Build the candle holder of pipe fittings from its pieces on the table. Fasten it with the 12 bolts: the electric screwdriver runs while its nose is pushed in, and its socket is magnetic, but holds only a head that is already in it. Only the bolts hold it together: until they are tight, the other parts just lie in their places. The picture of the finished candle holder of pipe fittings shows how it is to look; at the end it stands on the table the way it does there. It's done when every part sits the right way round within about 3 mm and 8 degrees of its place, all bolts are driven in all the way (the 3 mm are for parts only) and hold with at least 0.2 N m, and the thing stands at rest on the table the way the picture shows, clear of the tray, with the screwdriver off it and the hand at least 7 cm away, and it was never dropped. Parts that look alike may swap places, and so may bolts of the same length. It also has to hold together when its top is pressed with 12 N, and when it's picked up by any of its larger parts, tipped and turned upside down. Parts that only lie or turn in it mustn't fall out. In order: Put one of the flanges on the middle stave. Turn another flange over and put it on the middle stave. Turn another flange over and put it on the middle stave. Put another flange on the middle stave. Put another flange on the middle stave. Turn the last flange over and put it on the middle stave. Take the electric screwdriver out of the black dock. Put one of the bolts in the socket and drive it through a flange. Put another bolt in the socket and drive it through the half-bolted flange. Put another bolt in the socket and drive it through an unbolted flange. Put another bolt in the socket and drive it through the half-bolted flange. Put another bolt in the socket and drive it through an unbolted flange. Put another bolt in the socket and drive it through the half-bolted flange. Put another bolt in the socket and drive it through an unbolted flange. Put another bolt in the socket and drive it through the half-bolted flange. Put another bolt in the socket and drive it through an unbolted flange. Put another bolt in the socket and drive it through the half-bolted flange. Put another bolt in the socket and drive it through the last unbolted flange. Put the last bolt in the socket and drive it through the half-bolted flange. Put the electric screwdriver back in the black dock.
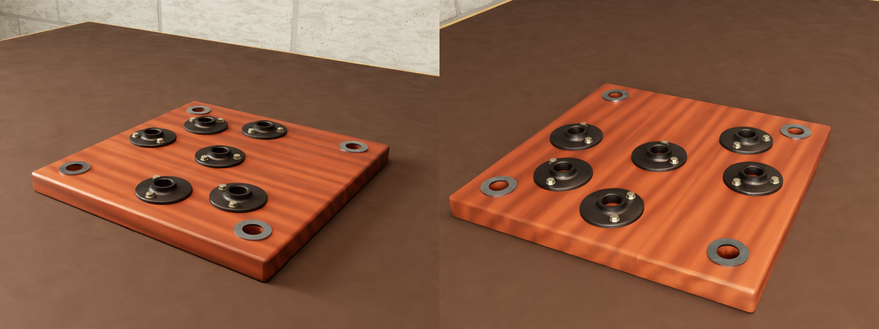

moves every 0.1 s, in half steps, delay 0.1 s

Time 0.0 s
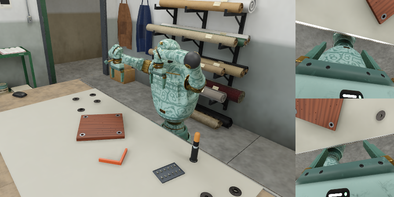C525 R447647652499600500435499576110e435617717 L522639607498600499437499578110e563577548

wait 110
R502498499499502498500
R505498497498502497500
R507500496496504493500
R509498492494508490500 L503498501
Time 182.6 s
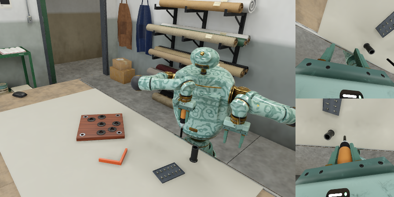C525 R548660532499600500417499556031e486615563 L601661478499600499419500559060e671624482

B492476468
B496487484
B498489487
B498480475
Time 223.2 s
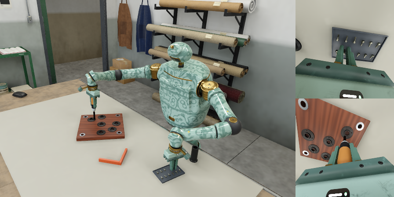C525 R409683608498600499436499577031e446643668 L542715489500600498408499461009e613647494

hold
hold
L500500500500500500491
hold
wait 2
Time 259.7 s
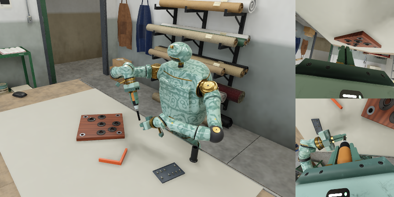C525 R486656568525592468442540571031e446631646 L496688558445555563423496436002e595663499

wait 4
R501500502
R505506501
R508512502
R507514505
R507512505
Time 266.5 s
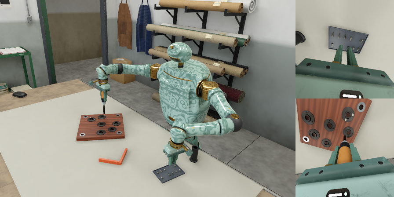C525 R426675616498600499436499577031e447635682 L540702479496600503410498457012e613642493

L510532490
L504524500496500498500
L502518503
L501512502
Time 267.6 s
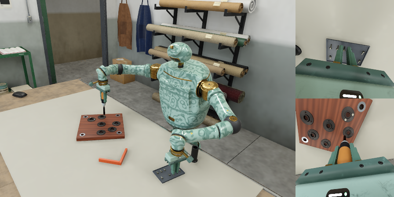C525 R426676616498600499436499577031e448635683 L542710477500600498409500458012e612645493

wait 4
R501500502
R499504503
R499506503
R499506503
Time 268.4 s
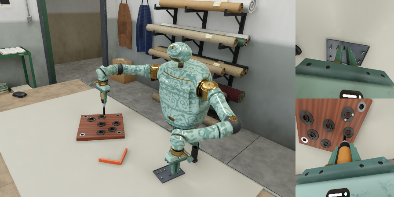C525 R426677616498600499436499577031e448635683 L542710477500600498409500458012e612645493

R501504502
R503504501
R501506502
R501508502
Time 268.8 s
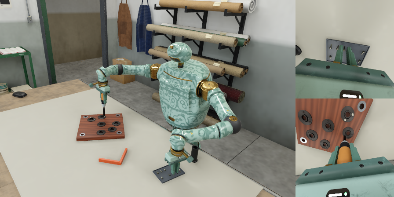C525 R426679616498600499436499577031e448636683 L542710477500600498409500458012e612645493

R501498502
hold
hold
hold
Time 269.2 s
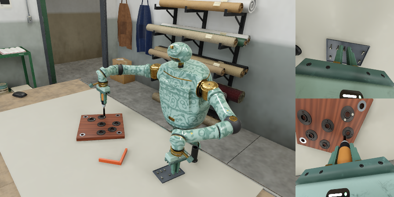C525 R426679616498600499436499577031e448636683 L542710477500600498409500458012e612645493

hold
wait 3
R501498497
R501500497
R501500502
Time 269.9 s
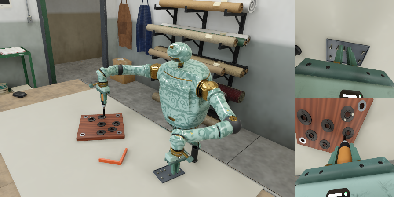C525 R426679616498600499436499577031e448636683 L542710477500600498409500458012e612645493

R503500505
R505500504
R502500503
R499500503
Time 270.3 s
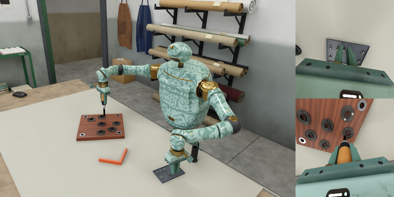C525 R426680616498600499436499577031e448637684 L542710477500600498409500458012e612645493

R497500499
R496500498
R496500498
R500500500
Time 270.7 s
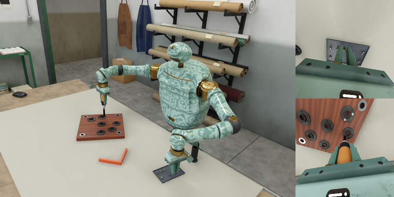C525 R425681616499600499436500577031e448637683 L542710477500600498409500458012e612645493

R504500502
hold
hold
hold
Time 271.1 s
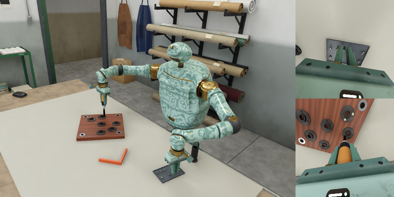C525 R426681616498600499436500577031e448637684 L542710477500600498409500458012e612645493

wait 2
R500502500
R500508500
R500512500
hold
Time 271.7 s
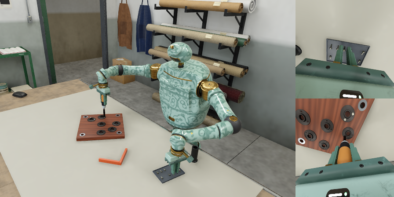C525 R426682616498600499436499577031e448637683 L542710477500600498409499458012e612645493

hold
hold
R501508502
hold
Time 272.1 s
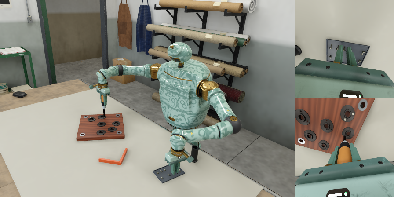C525 R426682616498600499436499577031e448637683 L542710477500600498409500458012e612645493

R500508500
hold
hold
hold
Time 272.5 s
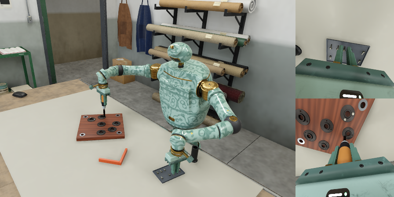C525 R426682616498600499436499577031e448638683 L542710477500600498409500458012e612645493

Re500486504
R501508502
hold
R500510500
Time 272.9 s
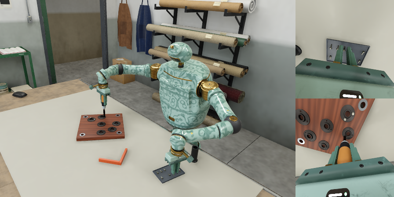C525 R426682616498600499436499577031e448636684 L542710477500600498409499458012e612645493

hold
hold
hold
R500510500
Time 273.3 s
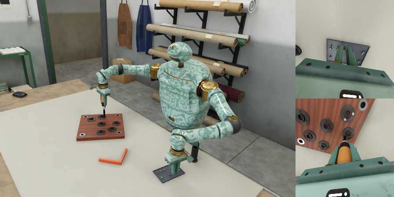C525 R426683616498600499436499577031e448636684 L542710477500600498409499458012e612645493

hold
hold
hold
hold
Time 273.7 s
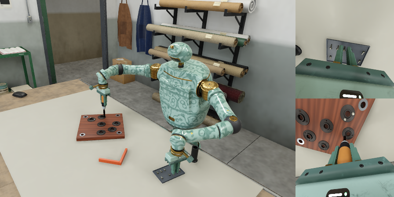C525 R426683616498600499436499577031e448636684 L542710477500600498409499458012e612645493

R501510502
hold
hold
hold
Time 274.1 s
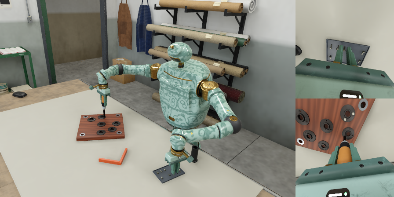C525 R426683616498600499436499577031e448636684 L542710477500600498409499458012e612645493

R500510500
hold
hold
hold
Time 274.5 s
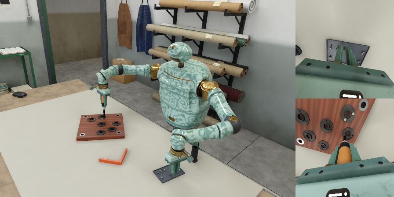C525 R426683616498600499436499577031e448636684 L542710477500600498409499458012e612645493

hold
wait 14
L500502500
L499506498
L498508501
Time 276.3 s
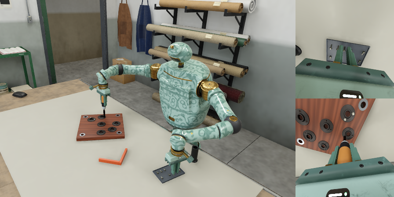C525 R426683616498600499436499577031e448636684 L542711477500600498409499458012e612645493

L498508501
L500508500
L500508500
L500508500
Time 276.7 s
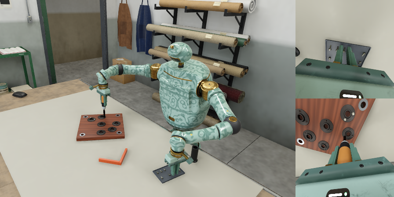C525 R426683616498600499436499577031e448636684 L542713477500600498409500458012e612646493

L501508502
L499508503
L498506501
L499506498
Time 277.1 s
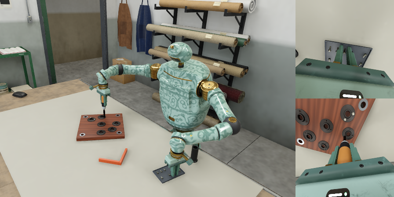C525 R426683616498600499436499577031e448636684 L542715477500600498409500458012e612646493

R500512500 L500508500
hold
R500510500 L500500500
hold
hold
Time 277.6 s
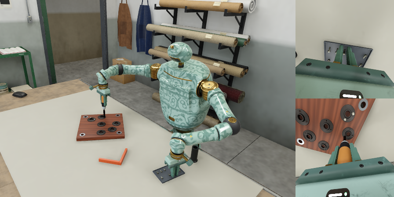C525 R426683616498600499436499577031e448636684 L542715477500600498409499458012e612647493

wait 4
L498500501500500500487
hold
hold
hold
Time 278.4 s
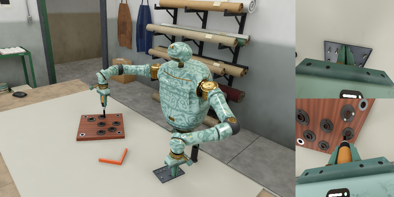C525 R426683616498600499436499577031e448636684 L542715477500600498409499458002e612647493

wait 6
L500494500
L500482500
L499474503
L499472503
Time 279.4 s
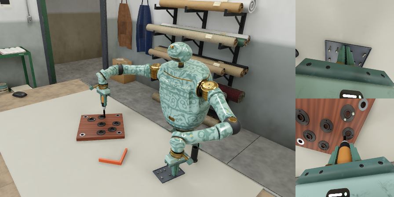C525 R426683616498600499436499577031e448636684 L542713477500600498409499458002e612646493

L501480502
hold
L498498501
hold
hold
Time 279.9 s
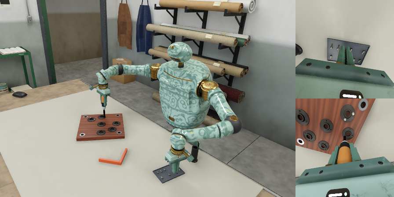C525 R426683616498600499436499577031e448636684 L542709477500600498409499458002e613644493

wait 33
L500496500
R501498502 L497480499
R501480502 L495464503
R501464502 L486462527507498505500
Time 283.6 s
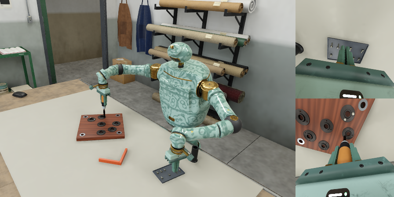C525 R426682616498600499436499577031e448636684 L542707477500600498409499458002e613644493

R501448502 L472466556516496512500
R515444489499500498500 L458476575522494517500
R531446473495500496500 L445486588525492520500
R549456457492500493500 L444490595526492522500
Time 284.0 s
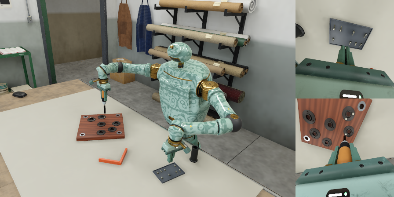C525 R428672615499600498436501577031e447631683 L534700490490599510411496454002e612642493

R566468446490500490500 L447488596528492521500
R576472440490500490500 L446484594529492522500
R577474441488500491500 L445482592529494522500
R576474444487500489500 L445480592528494521500
